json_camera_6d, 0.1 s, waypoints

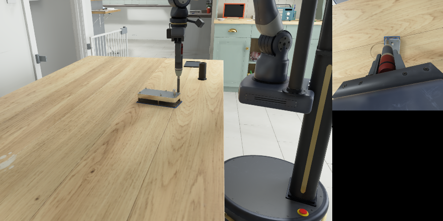R 49 -208 1139, 1 92 38, -11 38 -92, 31. Base. Camera 429, 0 -93 -38
{"arm": {"position": [0.049, -0.208, 1.139], "rotation": [0.994, 0.035, -0.105, -0.111, 0.379, -0.919], "gripper": 0.031}, "base": [0.000, 0.000, 0.000]}

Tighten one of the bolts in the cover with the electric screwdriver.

{"arm": {"position": [0.049, -0.203, 1.142], "rotation": [0.994, 0.027, -0.102, -0.105, 0.383, -0.918], "gripper": 0.000}, "base": [0.000, 0.000, 0.000]}
